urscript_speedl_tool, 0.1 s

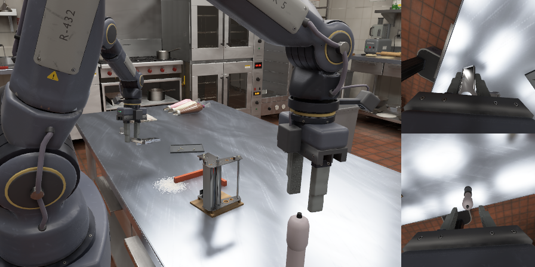R 159 252 492, 0 100 0, 28 0 -96, 50. L -267 421 1293, -3 98 -18, 65 16 74, 32. Base. Camera 529, 0 30 96, 100 0 0

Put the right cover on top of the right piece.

speedl(in_tool([0.000, 0.000, 0.000, 0.00, 0.00, 0.00]), a=5) # right
rq_move(140) # right
speedl(in_tool([-0.211, -0.085, -0.024, 0.25, -0.66, 0.03]), a=5) # left
rq_move(202) # left
set_base([0.000, 0.000, 0.00])
